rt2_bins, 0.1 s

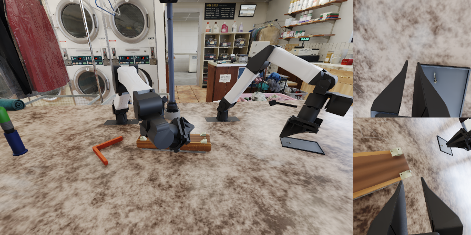R 390 59 882, -37 81 -46, 29 57 77, 28. L 354 463 818, 10 -30 -95, -75 60 -27, 14. Camera 922 -11 1167, -91 4 -41, 5 100 -1

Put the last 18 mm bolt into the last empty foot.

0 128 128 128 128 128 128 160 127 138 126 130 140 143 207
